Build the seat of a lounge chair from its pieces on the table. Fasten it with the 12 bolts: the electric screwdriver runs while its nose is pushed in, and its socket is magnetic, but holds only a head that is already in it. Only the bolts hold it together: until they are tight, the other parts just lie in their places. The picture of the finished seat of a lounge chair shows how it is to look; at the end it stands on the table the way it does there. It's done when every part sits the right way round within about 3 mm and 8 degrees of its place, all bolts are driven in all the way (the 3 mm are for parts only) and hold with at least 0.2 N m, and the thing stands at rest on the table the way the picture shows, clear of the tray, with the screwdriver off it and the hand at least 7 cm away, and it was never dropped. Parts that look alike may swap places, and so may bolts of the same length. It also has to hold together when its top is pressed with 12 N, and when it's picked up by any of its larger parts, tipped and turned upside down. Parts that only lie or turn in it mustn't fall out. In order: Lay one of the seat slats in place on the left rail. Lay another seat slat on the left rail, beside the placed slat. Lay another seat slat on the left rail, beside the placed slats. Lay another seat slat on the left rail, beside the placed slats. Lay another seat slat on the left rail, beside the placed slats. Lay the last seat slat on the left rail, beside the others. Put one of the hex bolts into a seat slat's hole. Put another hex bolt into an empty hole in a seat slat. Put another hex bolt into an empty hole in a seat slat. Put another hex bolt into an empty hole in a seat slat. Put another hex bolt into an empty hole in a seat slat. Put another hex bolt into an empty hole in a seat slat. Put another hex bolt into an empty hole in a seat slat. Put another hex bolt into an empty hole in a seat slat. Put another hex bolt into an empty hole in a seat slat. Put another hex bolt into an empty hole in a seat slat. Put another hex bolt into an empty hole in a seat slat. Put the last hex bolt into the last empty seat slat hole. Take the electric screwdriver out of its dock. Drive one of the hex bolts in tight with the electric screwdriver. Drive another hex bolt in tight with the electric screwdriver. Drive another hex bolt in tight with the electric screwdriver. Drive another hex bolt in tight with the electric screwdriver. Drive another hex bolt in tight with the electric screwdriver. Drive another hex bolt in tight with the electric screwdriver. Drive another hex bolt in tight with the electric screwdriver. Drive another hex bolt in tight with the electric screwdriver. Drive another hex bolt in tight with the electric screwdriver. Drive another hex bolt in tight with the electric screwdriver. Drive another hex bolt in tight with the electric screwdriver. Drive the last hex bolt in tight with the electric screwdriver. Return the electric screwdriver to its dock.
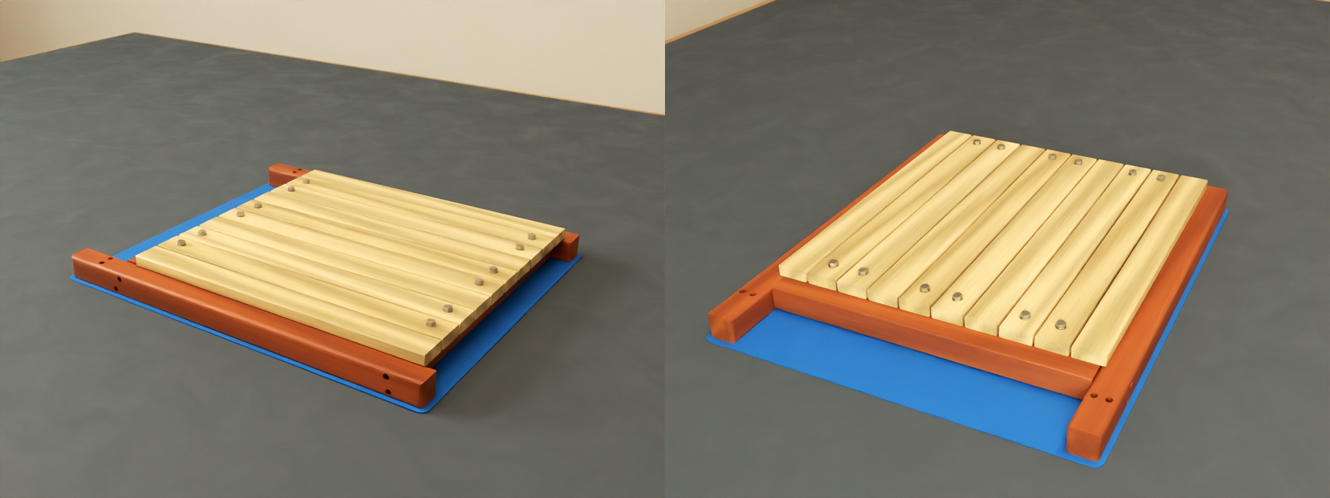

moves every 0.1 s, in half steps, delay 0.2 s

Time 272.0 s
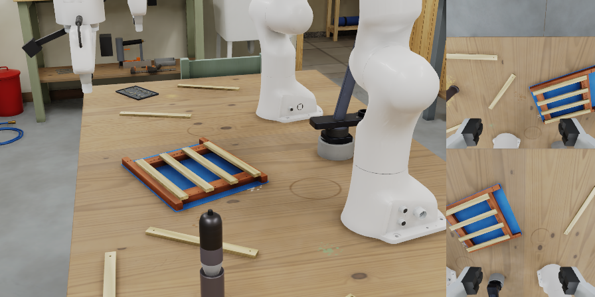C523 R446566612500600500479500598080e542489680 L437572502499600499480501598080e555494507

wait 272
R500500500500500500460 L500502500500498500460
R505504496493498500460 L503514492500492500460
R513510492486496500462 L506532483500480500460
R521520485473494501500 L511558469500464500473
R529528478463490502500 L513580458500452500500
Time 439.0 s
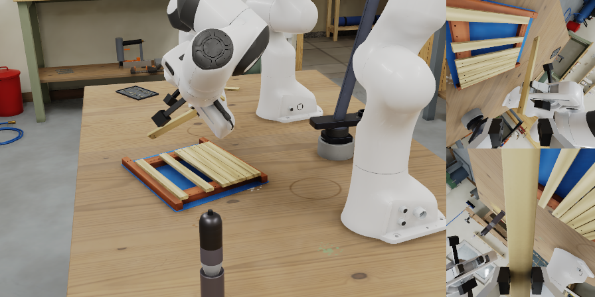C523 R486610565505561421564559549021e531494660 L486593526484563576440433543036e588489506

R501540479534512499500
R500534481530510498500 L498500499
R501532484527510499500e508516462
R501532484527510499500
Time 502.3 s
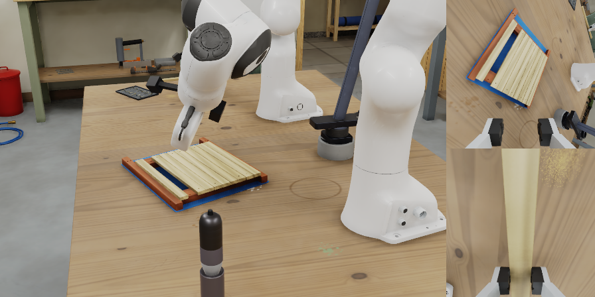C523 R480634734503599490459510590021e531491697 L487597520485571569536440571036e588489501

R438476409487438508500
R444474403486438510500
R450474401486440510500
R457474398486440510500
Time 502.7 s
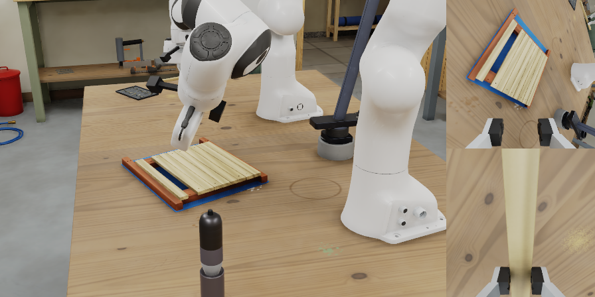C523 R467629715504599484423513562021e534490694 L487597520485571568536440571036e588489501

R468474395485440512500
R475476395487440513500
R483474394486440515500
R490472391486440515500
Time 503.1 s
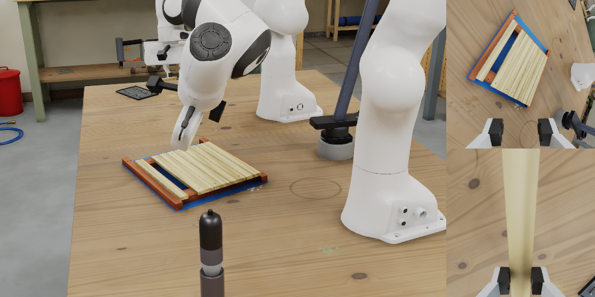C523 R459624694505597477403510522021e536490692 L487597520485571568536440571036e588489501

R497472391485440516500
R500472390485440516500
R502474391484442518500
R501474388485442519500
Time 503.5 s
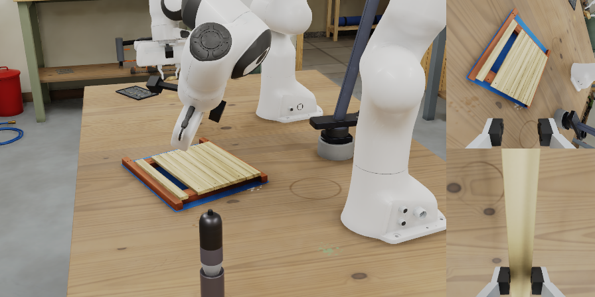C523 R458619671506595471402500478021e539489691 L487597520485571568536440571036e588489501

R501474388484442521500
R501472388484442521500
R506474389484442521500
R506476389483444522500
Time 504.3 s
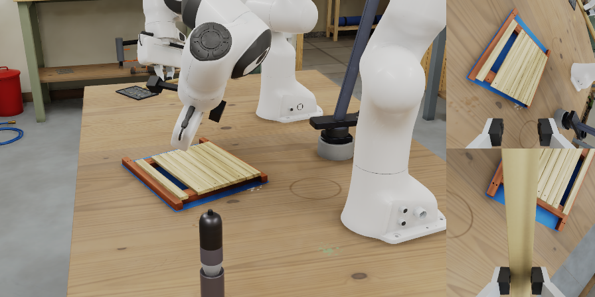C523 R460608626509590457456465417021e538489687 L487597520485571568536440571036e588489501

R502478391483448527500
R502478394485450526500
R501482417487460523500
R501486443490474515500
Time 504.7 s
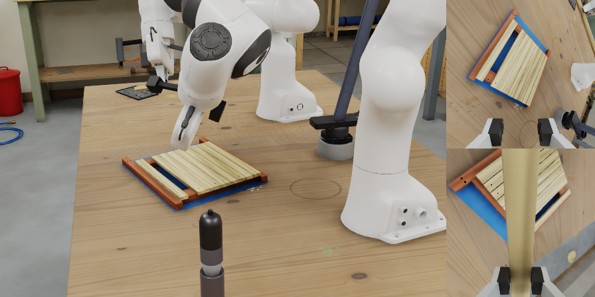C523 R461603603510586451498451413021e535490679 L487597520485571568536440571036e588489501

R500492471493488507500
hold
hold
hold
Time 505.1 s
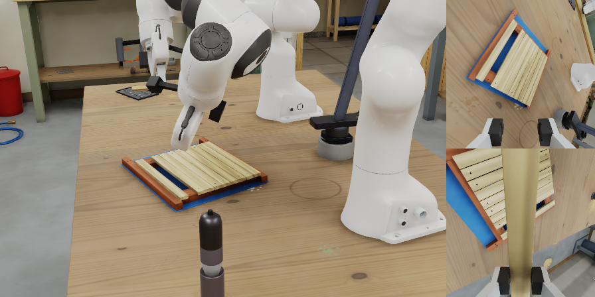C523 R462601593511585448517447417021e533491674 L487597520485571568536440571036e588489501

hold
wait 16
R499502497502504497500 L501498496498500499500
R501506491504516491500 L501494484492500497500
R504512483508534481500 L503490466483500496500
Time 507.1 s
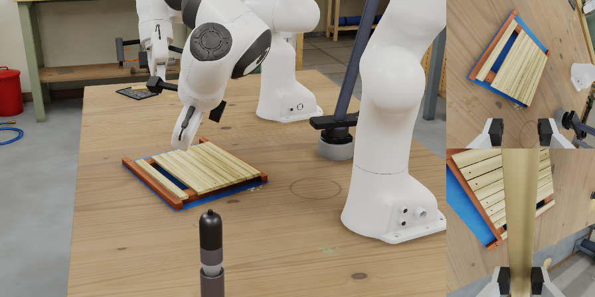C523 R461601593511585448517447417021e533491674 L487597520485571568536440571036e588489501

R508518474514554471500 L504486443472500496500
R510522466518568464500 L506484425466500494500
R511524462520576463500 L507482419462500492500
R508522462517578463500 L509484424465500491500
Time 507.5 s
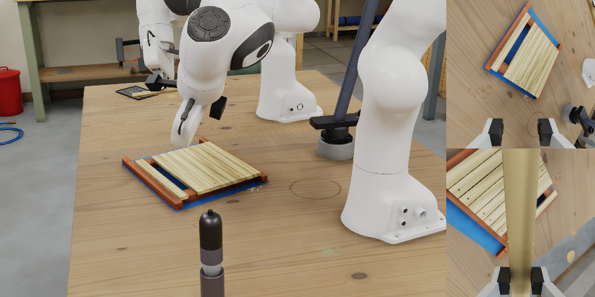C523 R462604588510587452482454413021e532491671 L488595511487581557535450579036e592490501

R510524463517580463500 L506488444473500494500
R509524465517580466500 L503494466482500495500
R510526463519580467500 L501498484
R510526463518582469500
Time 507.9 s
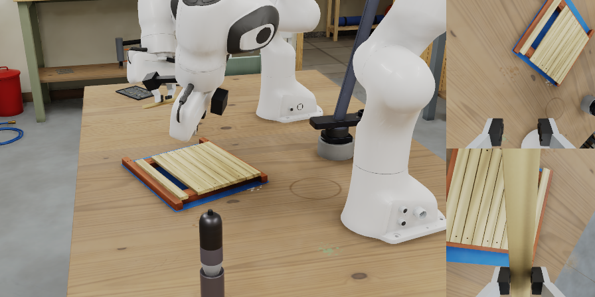C523 R464609581509591459427478436021e530493663 L489592498491592539532466588036e596490504

R509528465517582470500e501516455
R509524465516582472500
R510524463516584475500
R510524463516586475500
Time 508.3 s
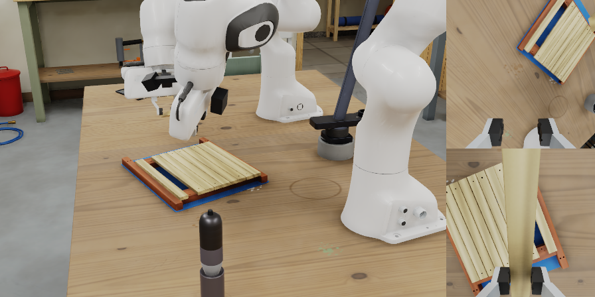C523 R466615573508594467401504488021e529497655 L489591496492593537532468589036e596490504

R511526464515584477500
R507524467514584478500e513522454
R510524463515586481500
R507524464516586482500
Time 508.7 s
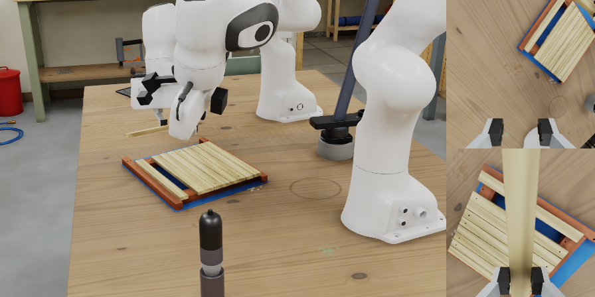C523 R468620566507596474415519549021e530501646 L489591496492593537532468589036e596490504

R509524465515586484500
R509526465514586485500
R510528466513586487500
R507530467512588489500e527538451
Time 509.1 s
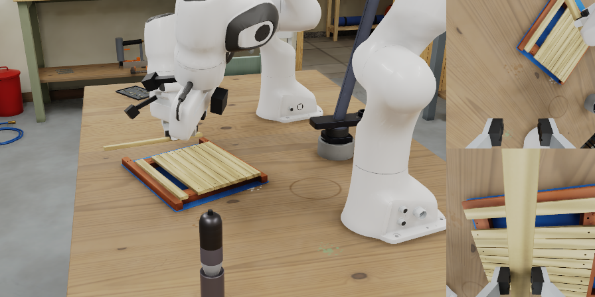C523 R470625559505598482465519592021e534506636 L489591496492593537532468589036e596490504

R506530466513588492500
R507532467513588492500
R505532470512588493500
R504534472510586495500e527550458
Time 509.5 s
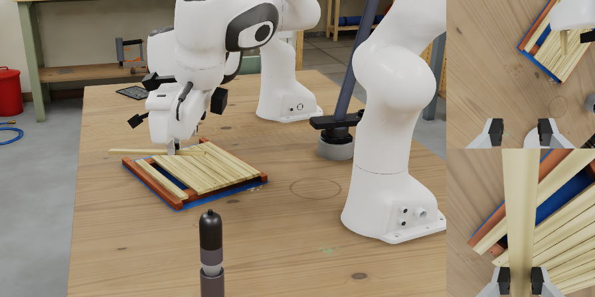C523 R471631551504599489529509595021e539514626 L489591496492593537532468589036e596490504

R504538479511578498500
R504538486510562499500
R502530494504534501500
R501520498
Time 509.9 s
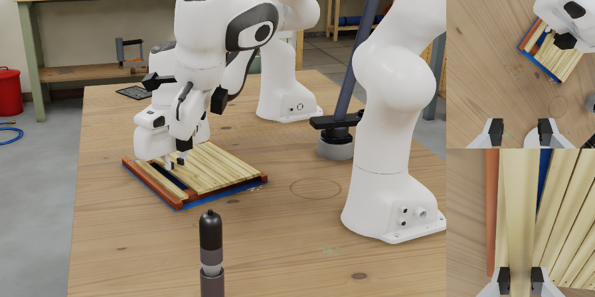C523 R472639547502600497578500562021e544524617 L489591496492593537532468589036e596490504

R499510502
hold
hold
hold
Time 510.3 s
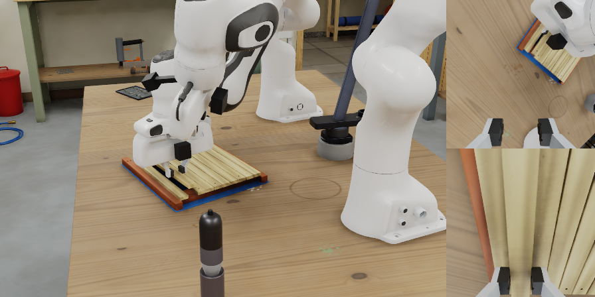C523 R473642546502600497584500555021e545528615 L489592496492593537532468589036e596490504

hold
hold
hold
hold
R500500500500502500500
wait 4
R500504500
R500512500
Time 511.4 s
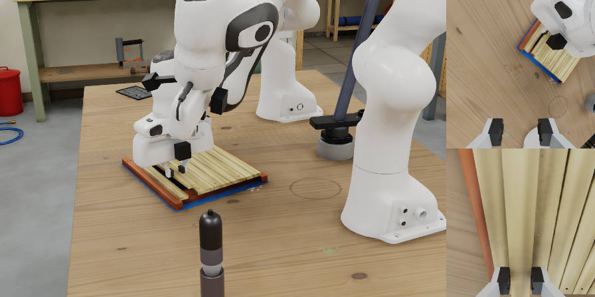C523 R473642546502600497584500554021e545528615 L489591496492593537532468589036e596490504

R500520500
R500518500
R500512500
hold
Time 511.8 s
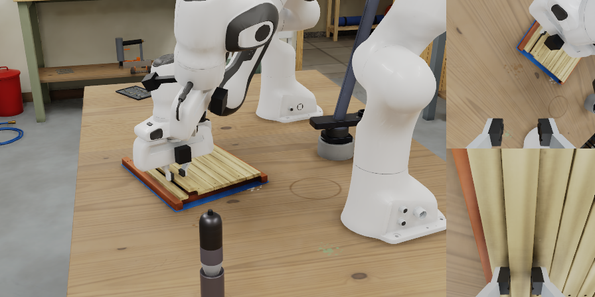C523 R473645546502600497584500554021e545529614 L489591496492593537532468589036e596490504

R500502500
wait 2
Re484492506
hold
R498498499498500499500
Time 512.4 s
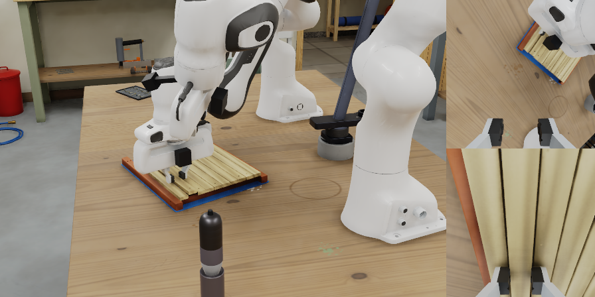C523 R473646546502600497584500554021e544530613 L489591496492593537532468589036e596490504

hold
hold
hold
hold
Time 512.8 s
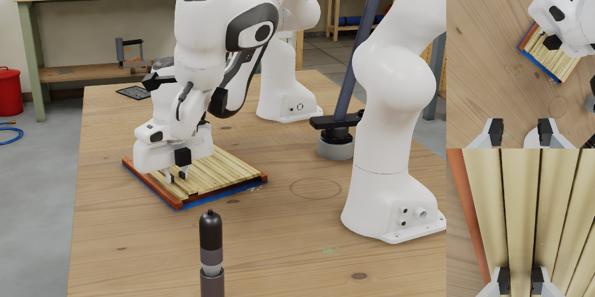C523 R473646546502600497584500554021e542529614 L489591496492593537532468589036e596490504

hold
hold
hold
R500500500500498500500
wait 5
R500500500500500500515
R500500500500500500504
hold
hold
hold
hold
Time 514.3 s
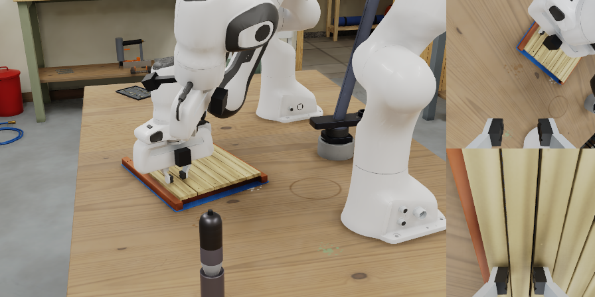C523 R473646546502600497584500554025e542529614 L489591496492593537532468589036e596490504

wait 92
R500500500500500500487 L501498498500500500524
R500494500 L504496486497500501500
R499486502 L506490468493500500500
R496472517500504500500 L512480441488500497500
R492466542500510500500 L517470416482500495500
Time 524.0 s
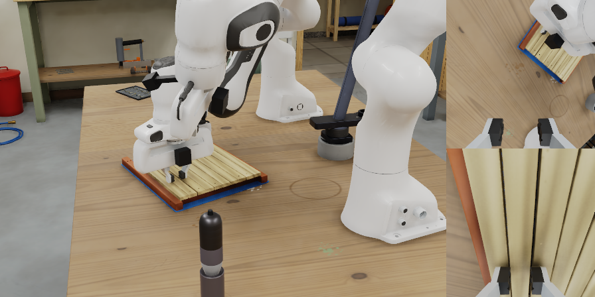C523 R473645546502600497584500554014e542529614 L490591494491593535532469589043e597490504

R481470569500516500500 L521466399479500496500
R473480592502520501500 L521466394477500495500
R470490605502522501500e498464529 L523466391477500495500
R472496606501522498500 L524464389476500494500
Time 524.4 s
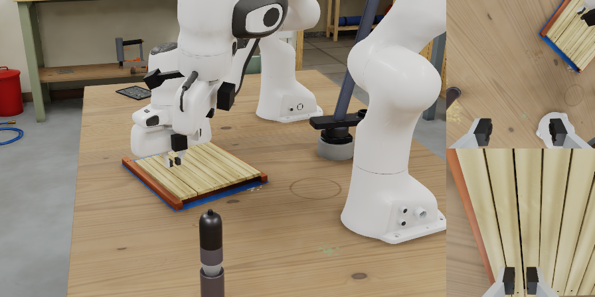C523 R470640556502600496588500547012e543522619 L493585477494597523532480593060e600490506

R473500607501522498500 L525466392476500494500
R471498607500522500500 L523466398477500495500
R471498610500522500500 L519474417482500495500
R471498610500522500500e484476528 L512484441486500496500
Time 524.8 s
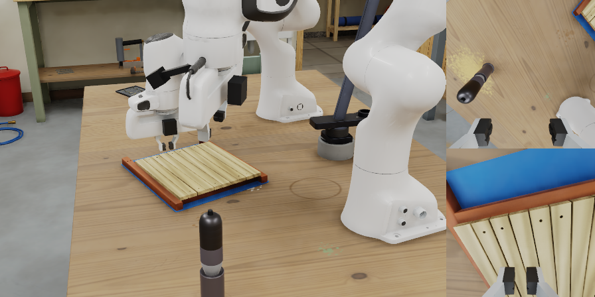C523 R464639578501600496594500533012e541514625 L498578454497600507531494595060e600490507

R474502610498522499500 L505494470
R475502608498522499500
R474502610497522498500 L498500499
R477502609497522498500e474484529 L500500500
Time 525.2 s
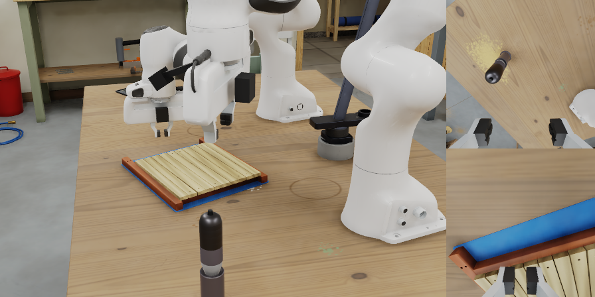C523 R458638601501600494598500517012e537509632 L501574444499600500531500595060e598490507

R476502611496522499500
R476500611496522499500
R473500611493524500500
R474502610493522500500
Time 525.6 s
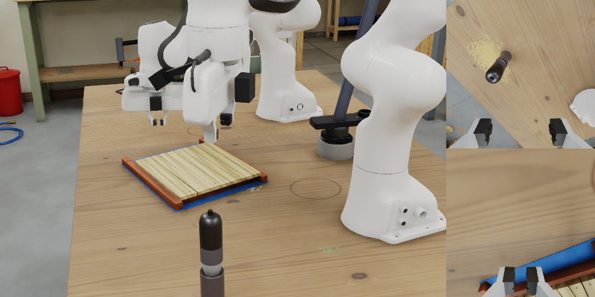C523 R453639624500600490600500502012e531505639 L501574444500600500531500595060e598490507

R474500610493522500500e465494528
R473500607492522502500
R472500606489522502500
R472502606489522502500
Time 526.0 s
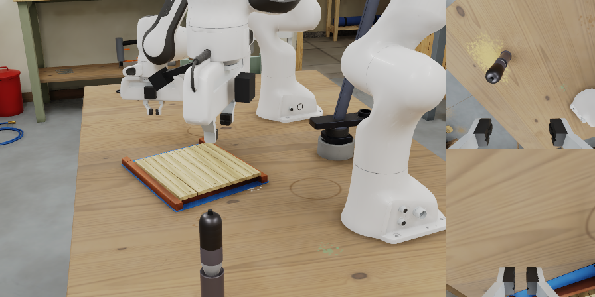C523 R447639647498599485599500486012e523502646 L501574444500600500531500595060e598490507

R471502607489522502500e460506524
R473500607488522504500
R472500608487522506500
R472498608487524506500
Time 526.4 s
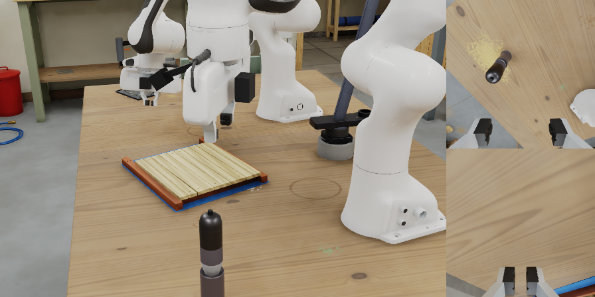C523 R441639669493597477596500471012e515502652 L501574444500600500531500595060e598490507

R473500607485522505500e455516525
R475500608483522508500
R475500608483522511500
R474498610483524511500
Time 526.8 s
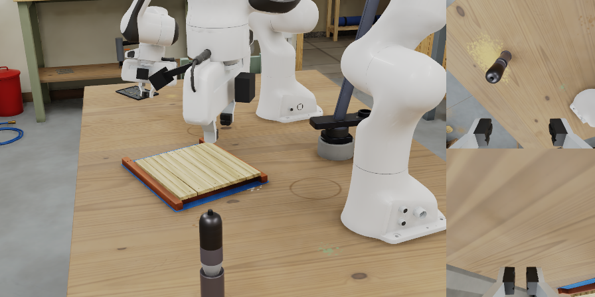C523 R436639691485594468590499456012e506505658 L501574444500600500531500595060e598490507

R471500607482522512500e448528543
R471500610482522512500
R472502608481522514500
R473500607482524517500
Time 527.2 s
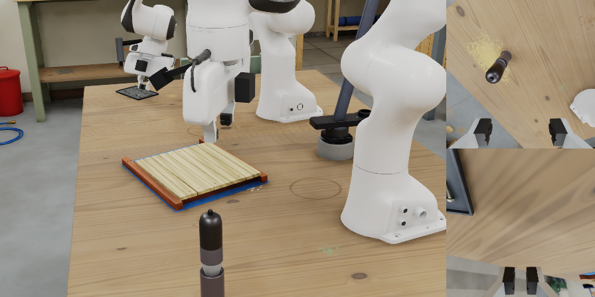C523 R430639714472588460582500442012e495509666 L501574444500600500531500595060e598490507

R473506607481524519500e455540566
R472510606480522520500
R474524598481520521500
R477534583484520521500
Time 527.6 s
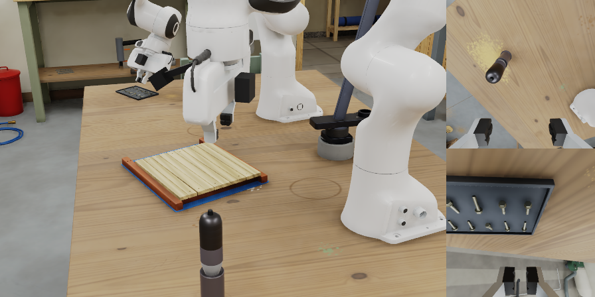C523 R424640736456578455571499430012e485517679 L501574444500600500531500595060e598490507

R486538551488514514500
R493530522495508508500
R496516502
R501508498499502502500
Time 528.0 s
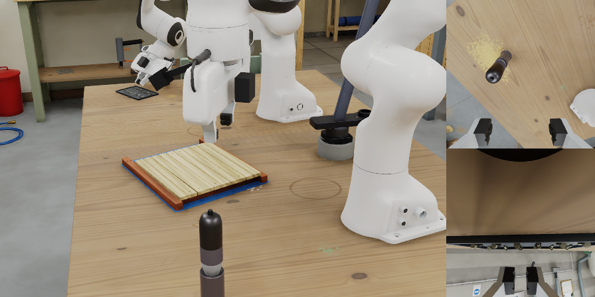C523 R420646751443567453563499422012e478527693 L501574444500600500531500595060e598490507

hold
hold
R498500499
hold
hold
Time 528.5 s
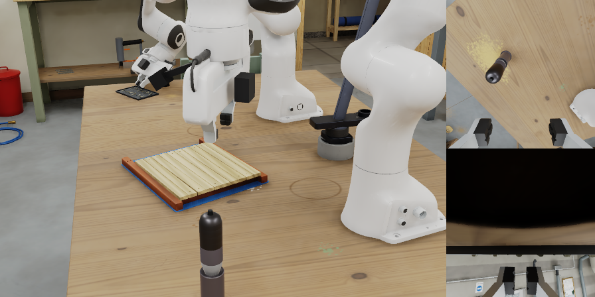C523 R420648751441566453562500422012e477529695 L501574444500600500531500595060e598490507

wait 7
R502502501500498500500
R502508504501494498500
R502514504501492498500
R501514503
R500510500
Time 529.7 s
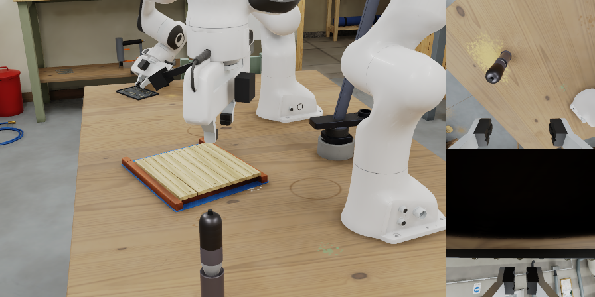C523 R420649751443567452564500423012e476530695 L501574444500600500531500595060e598490507

hold
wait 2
R500500500
R500500500500500500488e508490517
hold
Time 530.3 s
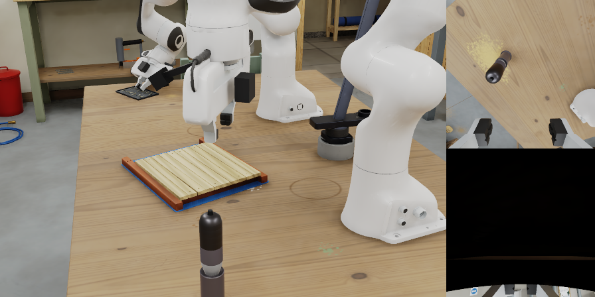C523 R420651751444567451565500424012e476531696 L501574444500600500531500595060e598490507

hold
hold
hold
hold
